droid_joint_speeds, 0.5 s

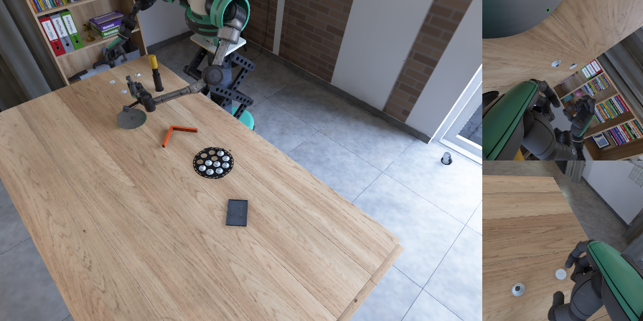R joints 41 65 -46 127 32 -72 101, 503 -207 875, 21 39 -90, 82 -57 -6, 26, tips 16 18 106, 17 75 108, 6 44 74, -10 40 66, -21 39 60. L joints 46 16 -34 57 117 -80 89, 543 -20 892, -8 -85 53, 13 52 85, 26, tips 16 -19 107, 16 -75 108, 6 -43 74, -10 -40 66, -21 -39 59. Torso joints 228. Base. Camera 1014 1315 1774, -45 -48 -75, -74 67 1

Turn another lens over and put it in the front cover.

[0.35, -0.52, -0.29, -0.55, -0.20, -0.62, -0.41, 0.73, 0.000, 0.000, 0.000, 0.000, 0.000, 0.000, 0.000, 0.000, 0.000, 0.000, 0.000, 0.000, 0.000, 0.000, 0.000, 0.02, 0.13, 0.04, 0.00, 0.03, -0.05, 0.16, 0.73, 0.000, 0.000, 0.000, 0.000, 0.000, 0.000, 0.000, 0.000, 0.000, 0.000, 0.000, 0.000, 0.000, 0.000, 0.000, 0.000, 0.000, 0.000, 0.000]
